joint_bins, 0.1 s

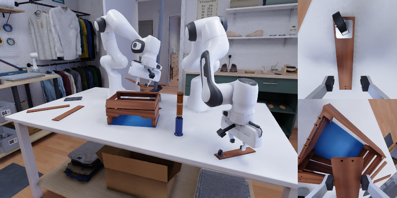R joints 0 16 58 120 -36 60 -150, 410 70 242, 23 -21 -95, 71 -63 31, 49. L joints -5 35 -20 119 23 30 -92, 583 609 46, 0 -1 -100, -78 -63 0, 50. Camera 1372 522 468, -88 -37 -29, -39 92 -1

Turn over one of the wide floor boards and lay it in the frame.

124 133 131 129 128 121 106 123 128 128 128 128 128 128 128 158
